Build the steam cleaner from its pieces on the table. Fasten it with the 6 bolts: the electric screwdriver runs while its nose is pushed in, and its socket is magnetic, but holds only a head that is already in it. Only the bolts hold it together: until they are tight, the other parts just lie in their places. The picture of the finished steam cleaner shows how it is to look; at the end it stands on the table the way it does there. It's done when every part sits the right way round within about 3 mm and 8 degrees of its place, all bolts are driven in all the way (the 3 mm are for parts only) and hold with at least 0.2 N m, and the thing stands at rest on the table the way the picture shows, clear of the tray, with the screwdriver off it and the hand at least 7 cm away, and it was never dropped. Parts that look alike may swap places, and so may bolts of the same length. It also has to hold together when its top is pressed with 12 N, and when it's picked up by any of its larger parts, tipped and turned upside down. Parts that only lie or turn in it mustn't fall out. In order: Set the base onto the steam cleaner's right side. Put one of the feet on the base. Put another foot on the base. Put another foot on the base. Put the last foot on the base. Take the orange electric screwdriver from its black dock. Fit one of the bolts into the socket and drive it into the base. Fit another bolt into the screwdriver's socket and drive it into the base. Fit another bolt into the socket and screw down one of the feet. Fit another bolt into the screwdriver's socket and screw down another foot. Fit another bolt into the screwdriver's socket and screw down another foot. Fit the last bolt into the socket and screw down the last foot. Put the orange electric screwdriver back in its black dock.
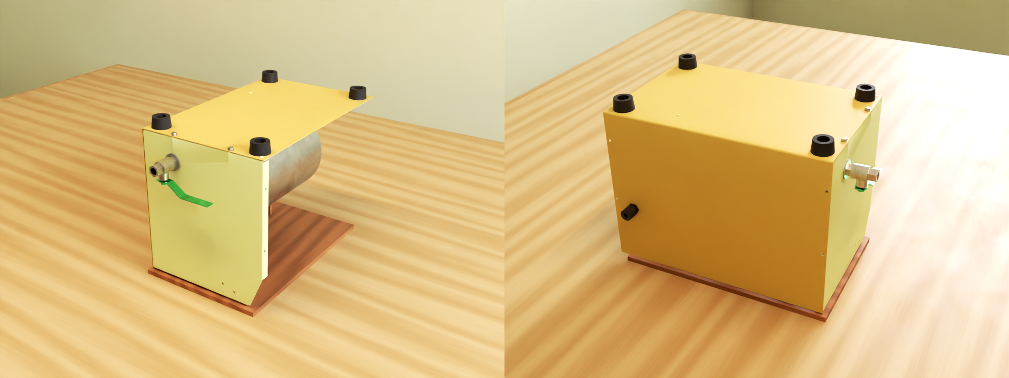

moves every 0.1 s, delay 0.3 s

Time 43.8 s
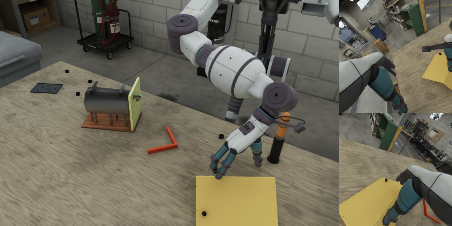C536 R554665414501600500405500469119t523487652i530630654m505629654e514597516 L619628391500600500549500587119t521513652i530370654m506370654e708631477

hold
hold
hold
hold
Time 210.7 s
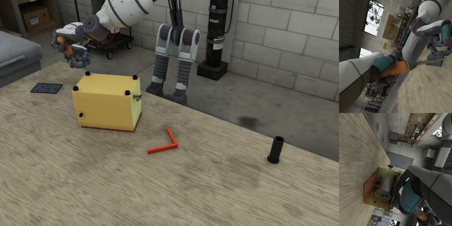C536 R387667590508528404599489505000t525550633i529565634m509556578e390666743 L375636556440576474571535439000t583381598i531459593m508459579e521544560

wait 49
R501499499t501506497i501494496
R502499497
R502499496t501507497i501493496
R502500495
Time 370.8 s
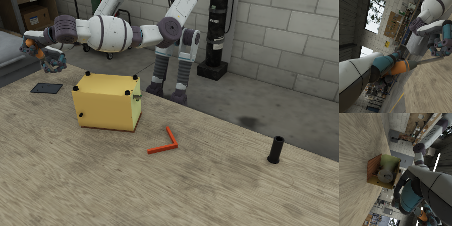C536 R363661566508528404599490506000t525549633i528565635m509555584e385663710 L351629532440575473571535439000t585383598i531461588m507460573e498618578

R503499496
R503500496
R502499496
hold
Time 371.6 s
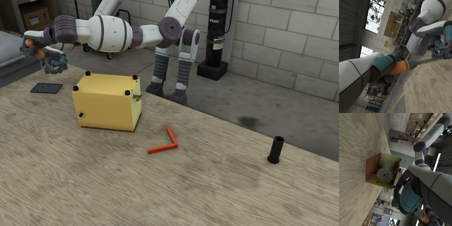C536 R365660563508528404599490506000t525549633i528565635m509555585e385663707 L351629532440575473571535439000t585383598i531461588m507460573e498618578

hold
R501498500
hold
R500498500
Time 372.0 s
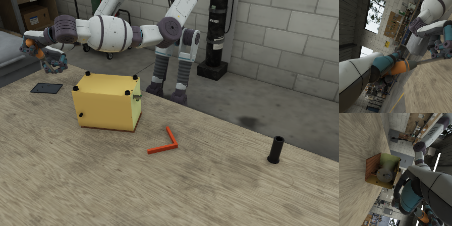C536 R366659562508528404599490506000t525549633i528565635m509555585e385663707 L351629532440575473571535439000t585383598i531461588m507460573e498618578

hold
R500498500
R500500500
hold
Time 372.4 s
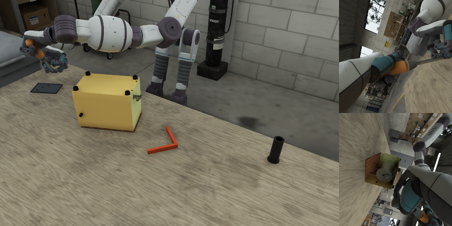C536 R366659562508528404599490506000t525549633i528565635m509555585e385663707 L351629532440575473571535439000t585383598i531461588m507460573e498618578

hold
hold
hold
hold
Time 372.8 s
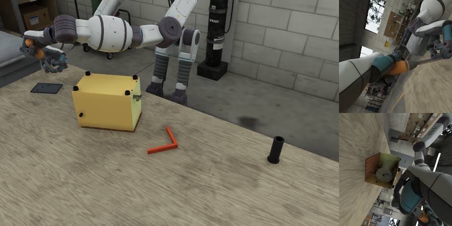C536 R366659562508528404599490506000t525549633i528565635m509555585e385662707 L351629532440575474571535439000t585383598i531461588m507460573e498618578

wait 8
R501500499
R501500498
R501499498
R500499498
hold
R500499499505500499500
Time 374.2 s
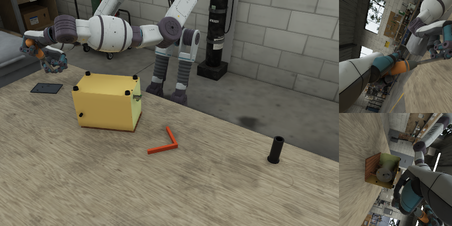C536 R366659562508528404599490506000t525549633i528565635m509555585e385662707 L351629532440575474571535439000t585383598i531461588m507460573e498618578

R500498500512501498500
R500496500516501497500
R500497500517501496500
R500497500518501496500
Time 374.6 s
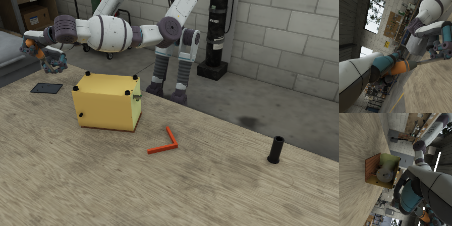C536 R366659561508533406599488505000t525549633i528565635m509555585e384662706 L351629532440575473571535439000t585383598i531461588m507460573e498618578

R500497500517501497500
R500497500512500498500
R500499500506500499500
hold
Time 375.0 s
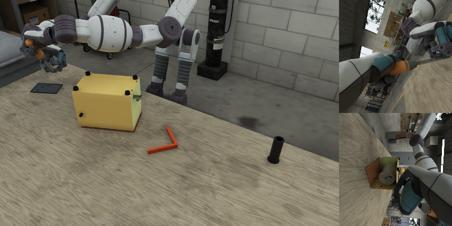C536 R366659562509558419598482498000t525549633i528565635m509555585e376654703 L351629532440575474571535439000t585383598i531461588m507460573e498618578

R500499500
hold
hold
hold
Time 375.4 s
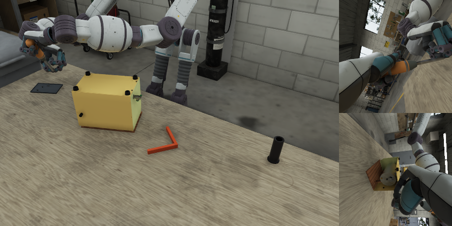C536 R366659562510562422598481497000t525549633i528565635m509555585e375652702 L351629532440575474571535439000t585383598i531461588m507460573e498618578

hold
R500499500500501500500
R501499500500503502500
R501499500500506504500
R501499500501509505500
R502499500501511506500
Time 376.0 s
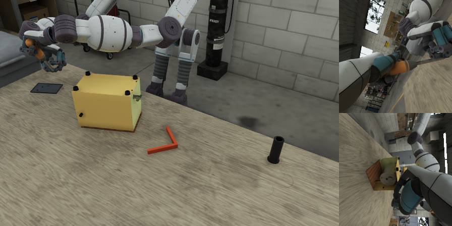C536 R366659562509562422598481496000t525549633i528565635m509555585e375652702 L351629532440576474571535439000t585383598i531461588m507460573e498618578

R503498500500511507500
R503499500500511508500i500498499
R502499499501512508500
R501499499501511506500
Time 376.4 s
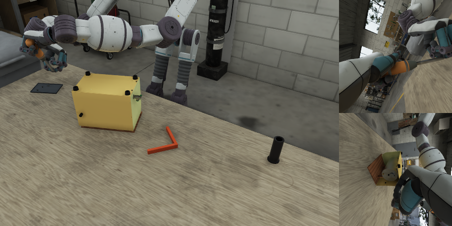C536 R366659562493563423598489483000t525549633i528565635m509555585e375654706 L351629532440575474571535439000t585383598i531461588m507460573e498618578

R501499500500506503500
hold
hold
hold
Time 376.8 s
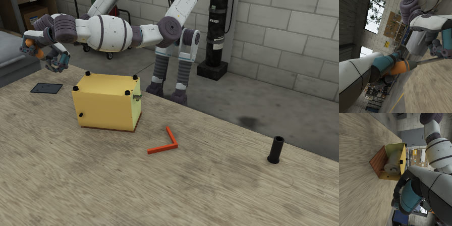C536 R366659562474562426594500467000t525549633i528565635m509555585e376656711 L352629532440576474571535439000t585383598i531461588m507460573e498618578

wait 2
R500500500500502502500
R500500500500505503500
R501500500501508505500
R502500499501510506500
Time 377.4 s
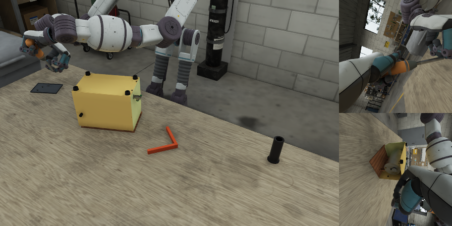C536 R366659562474562426594499467000t525549633i528565635m509555585e376656712 L351629532440576474571535439000t585383598i531461588m507460573e498618578

R503500499501512507500t500503499
R503500500501512508500
R502500500501512508500
R502500499501511507500i500497498m500500499
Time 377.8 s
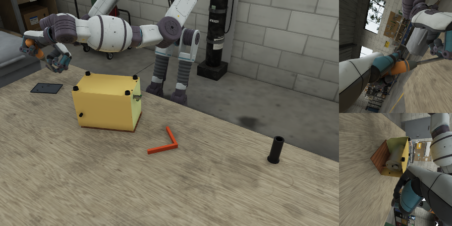C536 R365659562462561430590506457000t525549633i528565635m509555585e377657713 L351629532440575474571535439000t585383598i531461588m507460573e498618578

R502500500500508504500
R501500500500503502500
hold
Rm500500501
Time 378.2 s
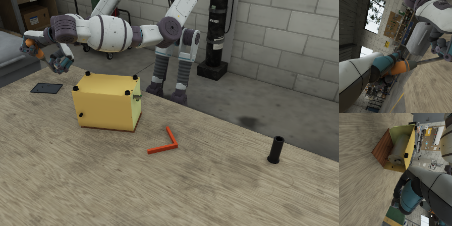C536 R365659562445557439580516442000t525549633i528565635m509555585e381660712 L351629532440575473571535439000t585383598i531461588m507460573e498618578

hold
hold
hold
R500499500
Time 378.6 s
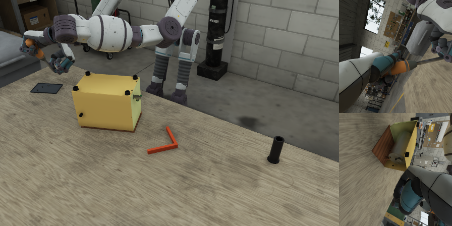C536 R365659562442556441578518440000t525549633i528565635m509555585e382661711 L351629532440575474571535439000t585383598i531461588m507460573e498618578

Rm500500499
Rm500500498
R500501501
R500502502m500500498
R501504503i500498499m500500498
R501505504
R501507505
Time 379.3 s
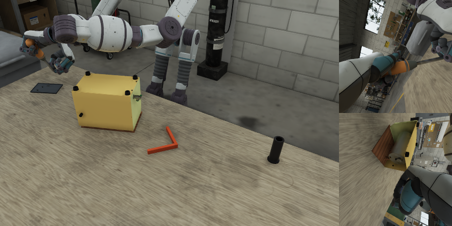C536 R365659562442556441578518440000t524549633i528565635m509555583e382661712 L351629532440575474571535439000t585383598i531461588m507460573e498618578

R500507505
R500506504
R500506503t500502499i500499500
R500505502m500500501
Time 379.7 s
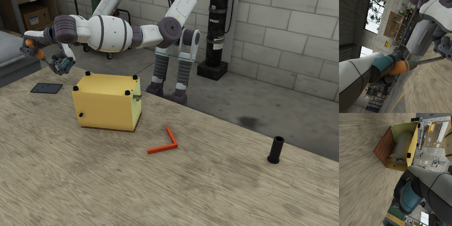C536 R365661564442556441578518440000t524550633i528564634m509555582e383662714 L351629532440575473571535439000t585383598i531461588m507460573e498618578

hold
hold
hold
hold
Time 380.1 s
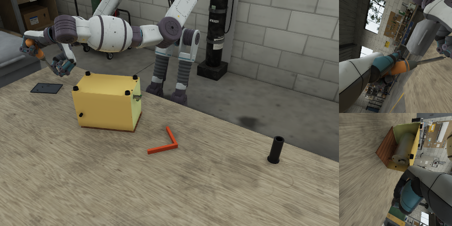C536 R365664565442556441578518440000t524550633i528564635m509555582e383662716 L351629532440575473571535439000t585383598i531461588m507460573e498618578

hold
hold
hold
hold
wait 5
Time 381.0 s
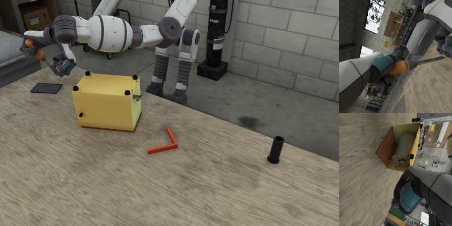C536 R365664565442556441578518440000t524550633i528564635m509555583e383662716 L351629532440575473571535439000t585383598i531461588m507460573e498618578

hold
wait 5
R503500504m500500501 L501495500
R510501512t500498499i500503500m500500503 L501485500
R512504520502497500500t500494500i499508501m499501505e500501517 L506473501499500499500
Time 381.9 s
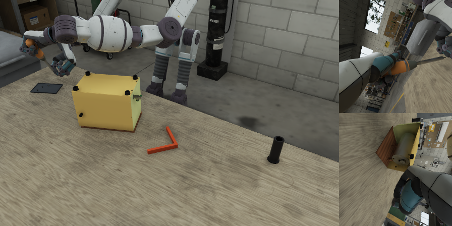C536 R365664565442556441578518440000t524550633i528564635m509555583e383662716 L351629532440575473571535439000t585383598i531461588m507460573e498618578

R504508525509490501500t500492501i499510501m499500507 L519465503497500498500
R491511525516483502500t500494501m500500507 L530462504494500498500
R481512522520478503500m500499505 L536464502493500497500
R476515519523475503500e462463486 L537468501494501497500
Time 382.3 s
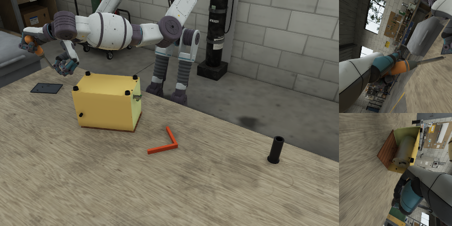C536 R368665570443557440579518442000t524548633i528568635m509555586e383663720 L352624532440575473571535439000t585383598i531461588m507460573e499616577

R472515517524475502500 L538471501494501497500
R472516517525475501500 L541476503494501497500
R471514519525475501500 L545482504494501497500e541495489
R470516521525476501500 L548491504494500497500
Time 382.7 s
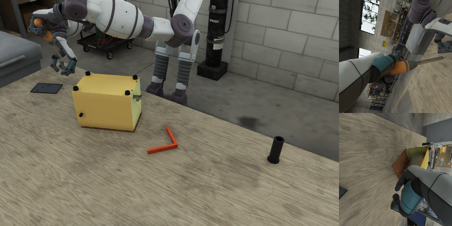C536 R363670580458570442591534474002t524542633i527575636m508554593e368649721 L367608533442573465572526436000t585383598i531461588m507460573e512613570

R469519521526477500500 L550498505494500496500
R468522522527479498500 L551501505494501496500
R465524523526482496500e490467460 L552502504494501497500
R464525525524486494500e488460463 L552502503494501497500
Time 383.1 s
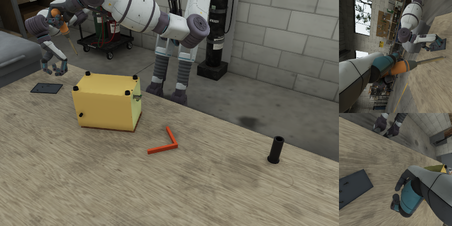C536 R352678589475587457591537521002t524542634i527575636m508554593e359637709 L385600534444571457573517433000t585383598i531461588m507460573e530612565

R462523527520491493500e491463467 L552501503494501496500
R466522525514495492500e497474472 L551502503493500496500
R473517519509498494500 L550507504493500497500
R483510512505500497500 L549512504494501497500
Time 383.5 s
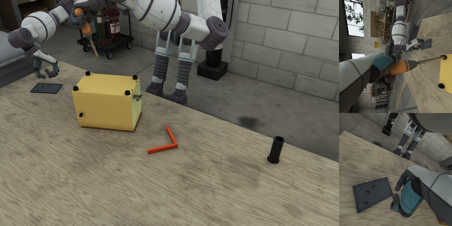C536 R338689600490598485581517556002t524542634i527575636m508554593e354624694 L407601535446568450573507432000t585383598i531461588m507460573e551614565

R493504505502500499500 L549517504494501496500
L544520503494500497500
L533522503496500498500
L521522503498500498500
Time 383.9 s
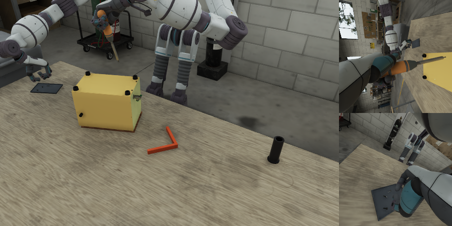C536 R326697609501600500580499560002t524542634i527575636m508554593e355617684 L431604536449563442572495431000t585383598i531461588m507460573e577614569

L509516501
R499501500 L502510500
L500505500
hold
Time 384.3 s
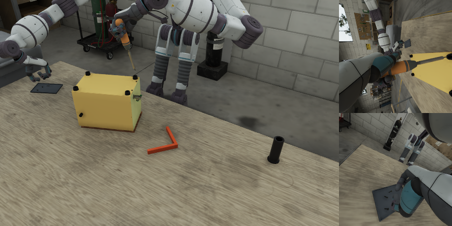C536 R327697609500600500579500561002t524542634i527575636m508554593e355617684 L444613537450560437572489432000t585383598i531461588m507460573e590616574

hold
hold
hold
hold
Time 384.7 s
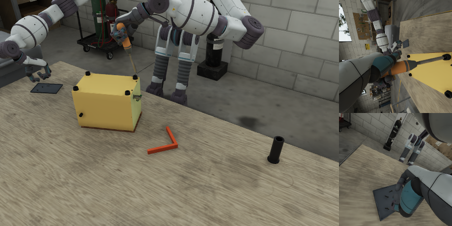C536 R326697609500600500579499561002t524542634i527575636m508554593e355617684 L444615537450560438572489432000t585383598i531461588m507460573e590617575

hold
hold
hold
hold
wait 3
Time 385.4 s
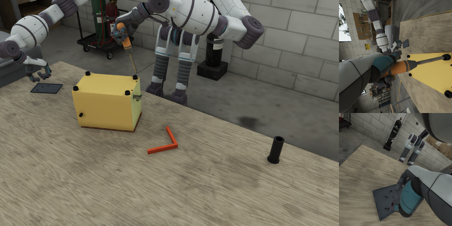C536 R326697609500600500579499561002t524542634i527575636m508554593e355617684 L444615537450560438572489432000t585383598i531461588m507460573e590617575

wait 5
L499501500
L498504500
L498506500
L498506500
L498505500
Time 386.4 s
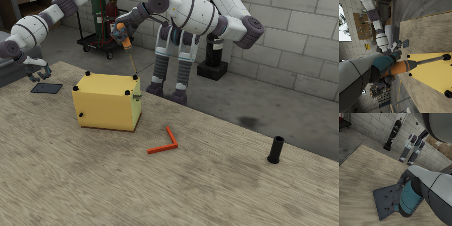C536 R326697609500600500579500561002t524542634i527575636m508554593e355617684 L444616537450560438572489432000t585383598i531461588m507460573e590617575

L498505500
L499505500
L500505500
L500502500
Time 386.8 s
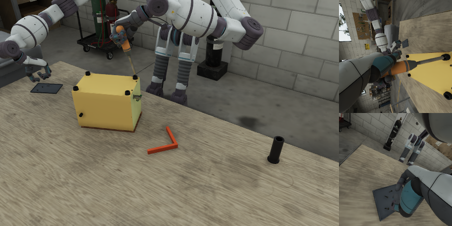C536 R326697609500600500579499561002t524542634i527575636m508554593e355617684 L443618537450560438572489432000t585383598i531461588m507460573e589618575

hold
hold
hold
L500500500
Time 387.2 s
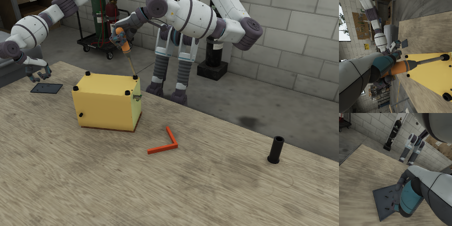C536 R326697609500600500579499561002t524542634i527575636m508554593e355617684 L443620537451561438572489432000t585383598i531461588m507460573e589619575

L499501500
L499501500
L499500500
L499500500
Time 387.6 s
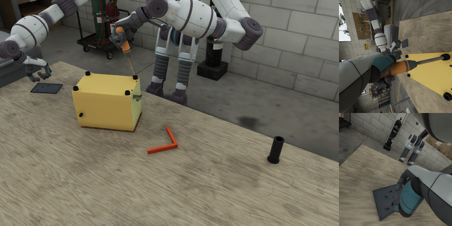C536 R326697609500600500579500561002t524542634i527575636m508554593e355617684 L443620537450560438572489432000t585383598i531461588m507460573e589619575

L499501500
L499501500
L499500500
L499500500
